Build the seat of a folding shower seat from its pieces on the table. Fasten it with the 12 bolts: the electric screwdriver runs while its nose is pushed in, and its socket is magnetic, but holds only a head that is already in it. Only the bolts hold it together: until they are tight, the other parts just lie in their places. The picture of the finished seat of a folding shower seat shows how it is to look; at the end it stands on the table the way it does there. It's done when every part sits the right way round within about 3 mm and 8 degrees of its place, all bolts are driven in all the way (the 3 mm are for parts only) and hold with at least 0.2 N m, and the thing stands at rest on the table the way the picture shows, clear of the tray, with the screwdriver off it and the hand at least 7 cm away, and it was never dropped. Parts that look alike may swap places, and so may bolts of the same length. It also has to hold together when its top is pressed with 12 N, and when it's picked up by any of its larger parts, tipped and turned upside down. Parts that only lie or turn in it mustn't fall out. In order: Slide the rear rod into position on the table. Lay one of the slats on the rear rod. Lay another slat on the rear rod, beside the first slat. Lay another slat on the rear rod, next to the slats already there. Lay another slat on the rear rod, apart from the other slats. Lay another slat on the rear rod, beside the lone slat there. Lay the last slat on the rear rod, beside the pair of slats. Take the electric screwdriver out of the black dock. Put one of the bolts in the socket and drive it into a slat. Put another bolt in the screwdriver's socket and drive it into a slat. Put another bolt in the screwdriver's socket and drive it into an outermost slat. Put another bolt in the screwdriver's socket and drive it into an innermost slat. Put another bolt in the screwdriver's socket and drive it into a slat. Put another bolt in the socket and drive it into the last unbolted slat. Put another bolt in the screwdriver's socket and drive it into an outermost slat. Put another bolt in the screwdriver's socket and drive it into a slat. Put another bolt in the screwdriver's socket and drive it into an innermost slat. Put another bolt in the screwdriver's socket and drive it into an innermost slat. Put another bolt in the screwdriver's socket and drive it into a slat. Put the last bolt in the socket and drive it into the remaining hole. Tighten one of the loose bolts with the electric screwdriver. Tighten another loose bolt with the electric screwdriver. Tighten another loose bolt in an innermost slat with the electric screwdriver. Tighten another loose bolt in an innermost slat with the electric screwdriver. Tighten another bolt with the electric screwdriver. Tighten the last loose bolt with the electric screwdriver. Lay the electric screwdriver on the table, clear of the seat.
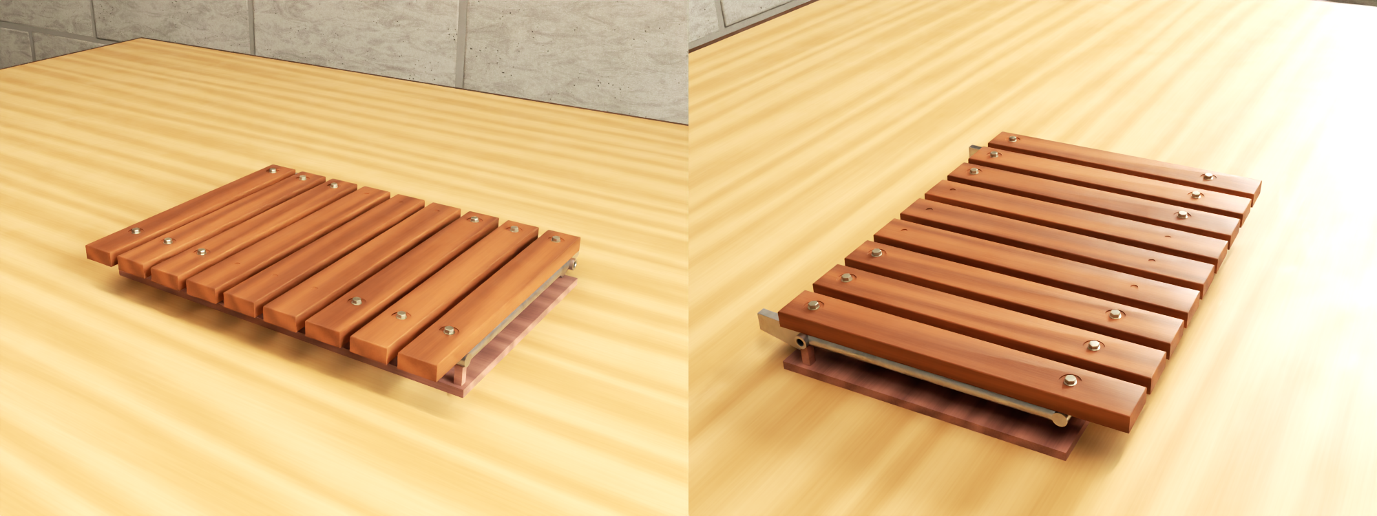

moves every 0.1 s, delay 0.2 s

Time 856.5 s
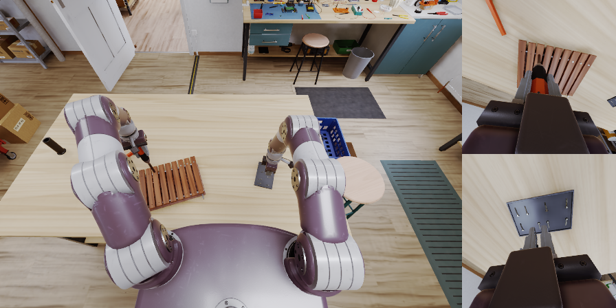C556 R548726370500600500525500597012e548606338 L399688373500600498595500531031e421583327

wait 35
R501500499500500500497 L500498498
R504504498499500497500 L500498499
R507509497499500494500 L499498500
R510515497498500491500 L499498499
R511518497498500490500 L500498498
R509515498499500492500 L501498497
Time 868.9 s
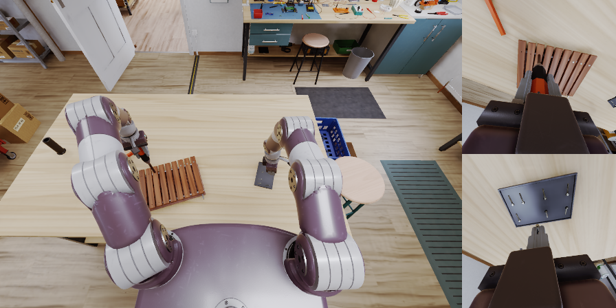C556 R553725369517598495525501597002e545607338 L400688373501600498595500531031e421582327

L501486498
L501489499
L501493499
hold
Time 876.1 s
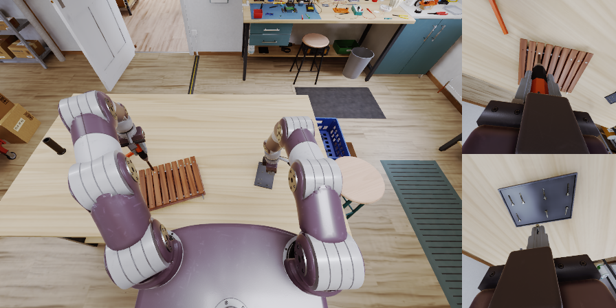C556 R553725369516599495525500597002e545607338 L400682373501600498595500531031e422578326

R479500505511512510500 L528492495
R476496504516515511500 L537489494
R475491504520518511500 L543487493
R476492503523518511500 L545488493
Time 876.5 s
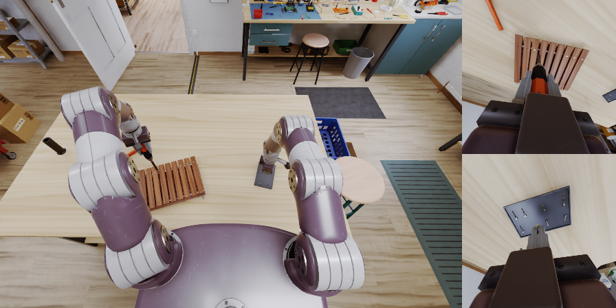C556 R546726370506600503537495593002e544606338 L407681372500600499595500531031e426575325

R477495501526517511500 L545488493
R474494497527516513500 L545488493
R471490495526514516500 L545488493
R468487492525511518500 L545489494
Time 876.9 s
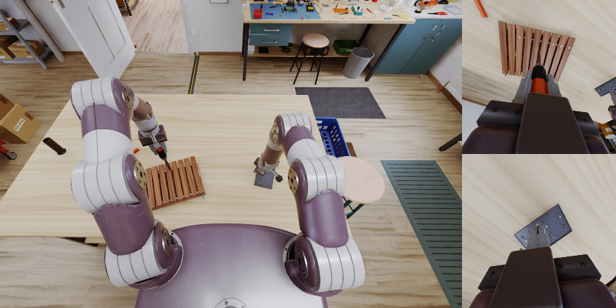C556 R534723373495591541565472570002e537603334 L428675369500600499595501531031e440566323

R464484488524508521500 L545490494
R460482482521504524500 L545489493
R458482476519501525500 L546488493
R459482473516498525500 L546487494500501499500
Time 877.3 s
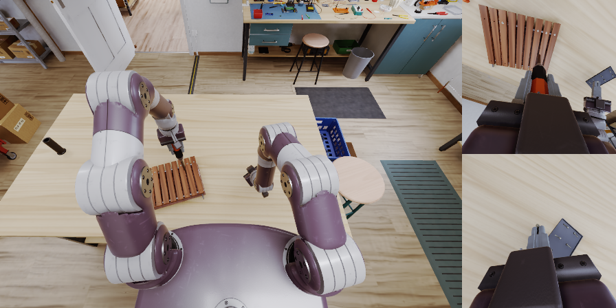C556 R521718370484570569582470549002e530608331 L446672367499600499595501531031e449562321

R462483473513496523500 L544488494500502499500
R468487478510496519500 L541489495500506500500
R472492486508495515500 L539490495500511500500
R478497495505496510500 L536491496500517499500
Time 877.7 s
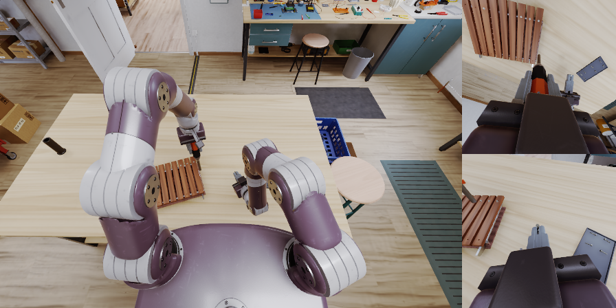C556 R503711360464543583589489545002e519619324 L465667365499600499595501530031e460558318

R485499502503498506500 L533492497500523499500
R490500505 L529493496500528500500
R494501505 L526494496500530500500
L522495496500527499500
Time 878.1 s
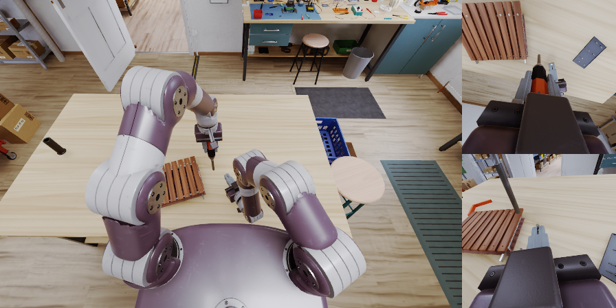C556 R493709358454529584587500549002e513625320 L482664363499600499600501500031e469557315

L519496496500523499500
R500499499 L514497497500517500500
L509497498500512500500
L505498499500506500500
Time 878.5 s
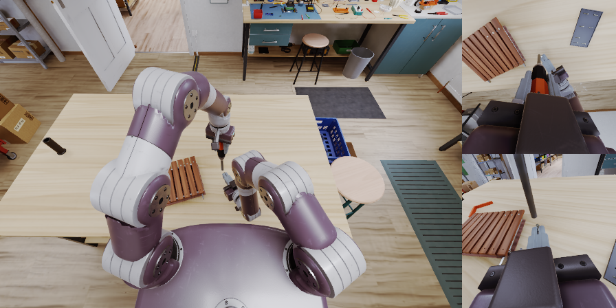C556 R492709359453529584587500549002e513625320 L492662362499600499592500461031e473558314

hold
hold
hold
hold
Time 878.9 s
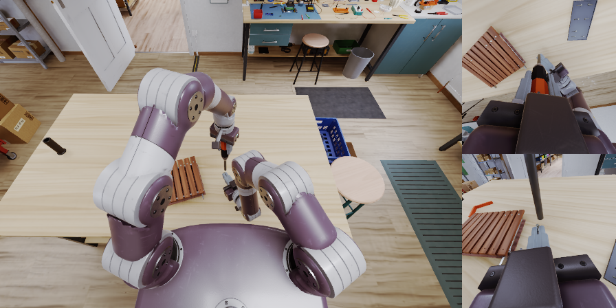C556 R492709359453529584587500549002e513625320 L493662362499600499589500454031e474558314

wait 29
L499499498
L498500497
L498501496
L499502496
L499502496
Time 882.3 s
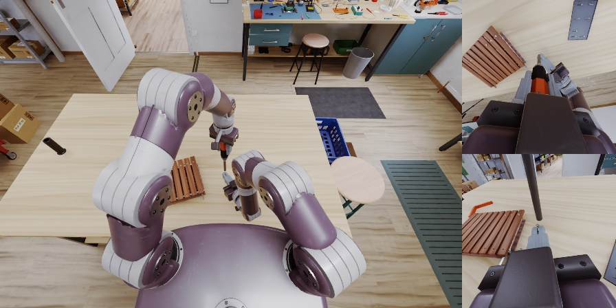C556 R492709359453529584587500549002e513625320 L493663361499600499589500454031e474558314

L498502496
L499501497
L500501498
L500501499
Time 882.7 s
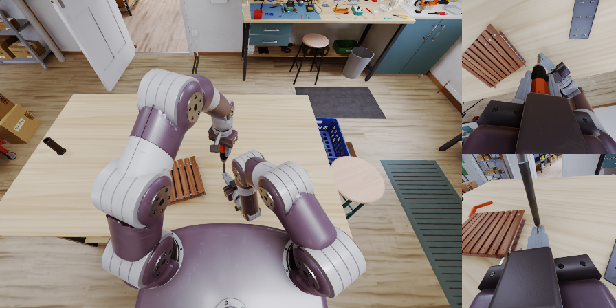C556 R492709359453529584587500549002e513625320 L492665360499600499589500454031e474558314

hold
R500498499 L501500500
L501502500
R500498499 L500498498
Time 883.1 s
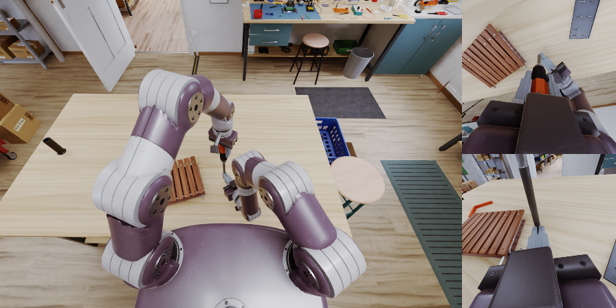C556 R492710359453529584587500549002e513625320 L492665360499600498589500454031e474559315

L500497498
hold
hold
hold
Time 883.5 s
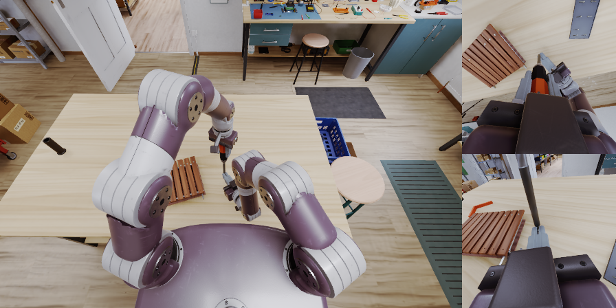C556 R492709359453529584587500549002e513625320 L492665360499600499589500454031e474558315

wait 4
L499498499
hold
hold
L501499498
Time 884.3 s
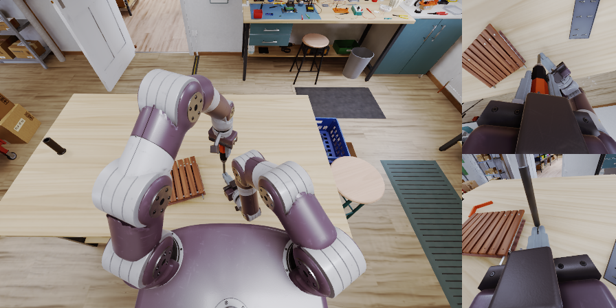C556 R492709359453529584587500549002e513625320 L492665360500600499589500454031e474558315

hold
L502499499
hold
L501499500
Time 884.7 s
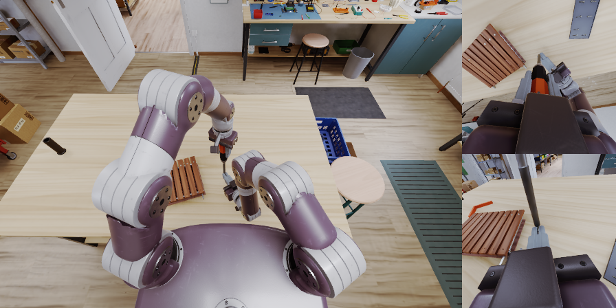C556 R492709359453529584587500549002e513625320 L492665360499600499589500454031e474558315

L500499501
hold
L499499500
L499499499501502499500
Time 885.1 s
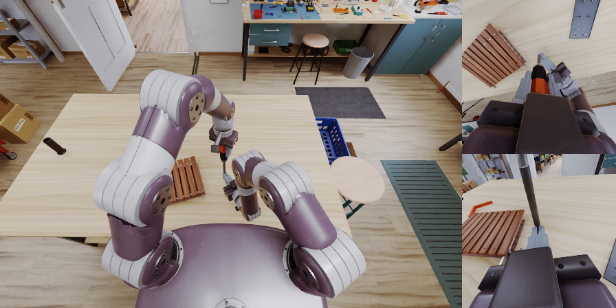C556 R492709359454529584587500549002e513625320 L492665360499600498589500454031e474559315

L500499499501508500500
L501499499501518500500
L501499499501532500500
L501499498501542500500
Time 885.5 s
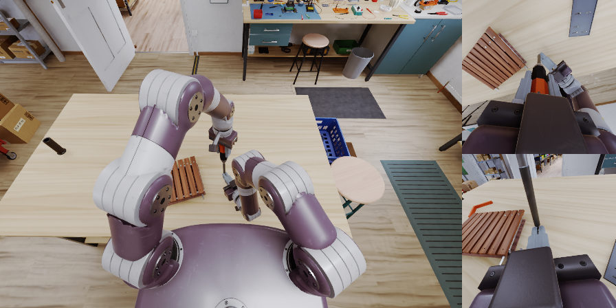C556 R492709359454529584587500549002e513625320 L492665360499600498581499442031e474559315

L501499498501546499500
L501499498501547500500
L500499498500547500500
L500499498500535500500
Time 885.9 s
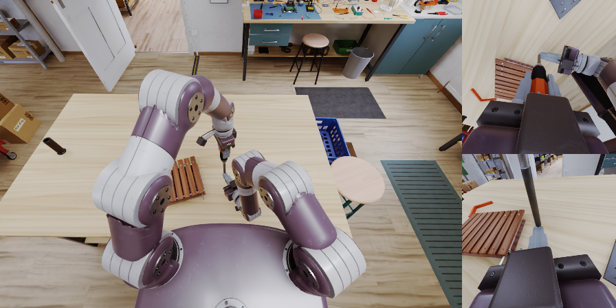C556 R492709359453529584587500549000e513625320 L493665360500600499526499403031e474559315

L500499499500496500500
L500499499500462500500
R500500499 L500499499500449500500
L500499499500447500500
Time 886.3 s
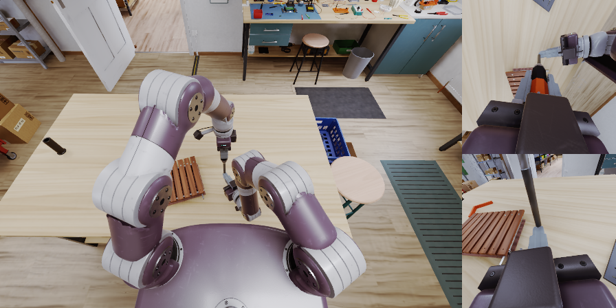C556 R492709359453529584587500549000e513625320 L492666360500600499525499403031e474559315

L500499499500448500500
L500498499500507500500
hold
R500499499
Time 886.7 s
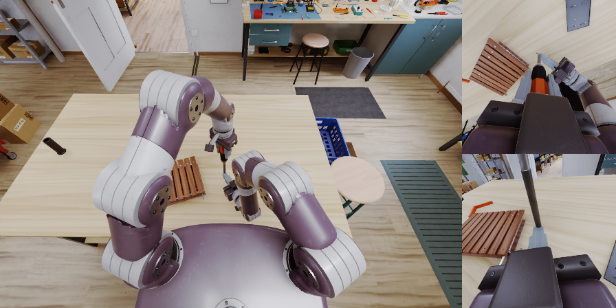C556 R492710359453529584587500549000e513625320 L492666360500600499564499423031e474559315

hold
hold
hold
hold
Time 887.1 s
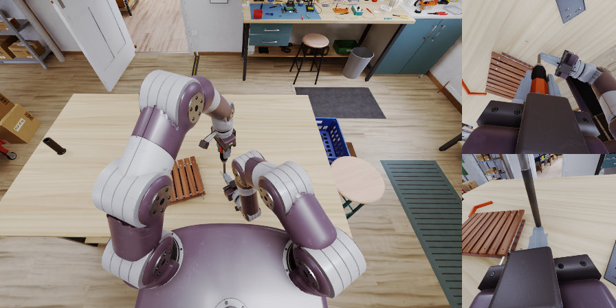C556 R492710359453529584587500549000e513625320 L492666360500600499557499418031e474559315

hold
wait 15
R500499499500500500520
hold
hold
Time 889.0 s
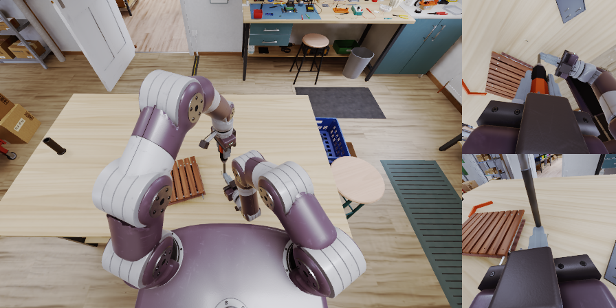C556 R492710359453529584587500549000e513625320 L492666360500600499557499418031e474559315

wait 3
R501499498
R503498494
R506497492500500499500 L500497499
R510496491500501498500 L499496499
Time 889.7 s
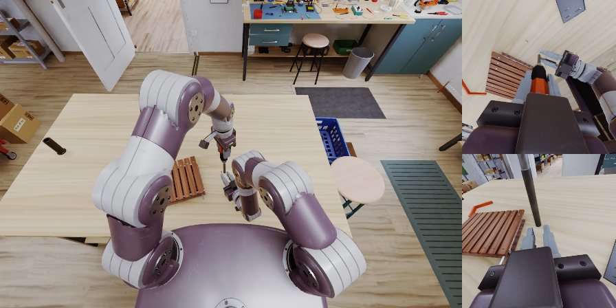C556 R492709358453529584587500549020e513625320 L492666360500600499557499418031e474559315

R517498494499502495492 L495495499500498500500
R524503502497503490500 L487495500500495500500
R530507511495504486500 L478497502500491500500
R535511519493504481500 L469500503500488500500
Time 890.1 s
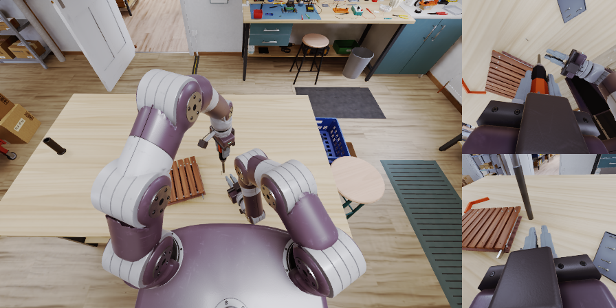C556 R500709357458535584588493547012e516622322 L489665361500600499560499420031e472558315

R539514524490503477500 L462502503500485501500
R542515525487502475500 L457504503500483501500
R543514523485499474500 L455505503501483501500
R541512519482495475500 L454505502500483501500
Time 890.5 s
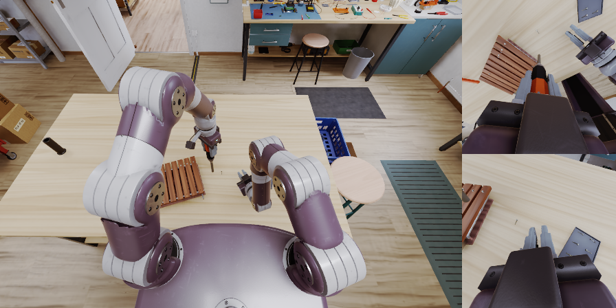C556 R517716367477557579584471546012e528614329 L473666362500600498576499435031e463558316

R538511515479492477500 L453505502500482500500
R535508512478488479500 L453506504500482500500
R532504508477485481500 L453506505500482501500
R528500505476483484500 L453505505500482501500
